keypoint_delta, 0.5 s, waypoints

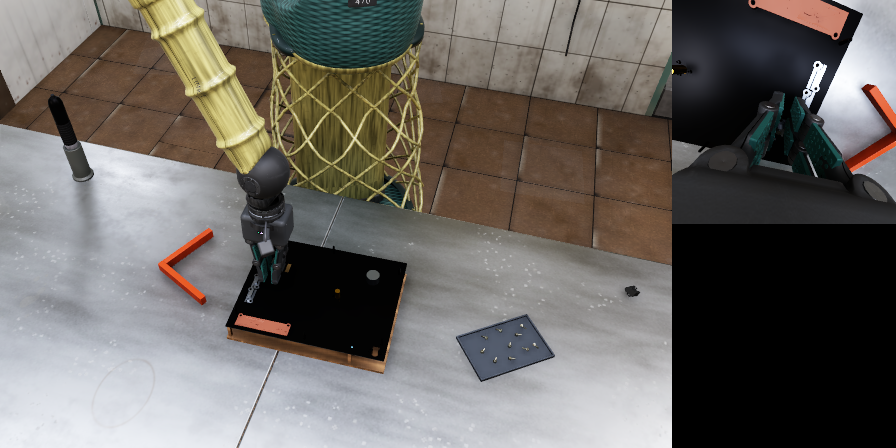R -123 931 768, -1 100 -5, -97 0 24, 12. Base. Camera 1762, 0 73 69, 100 0 0

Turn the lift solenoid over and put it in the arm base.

R500504501488501500511501494 B500500500
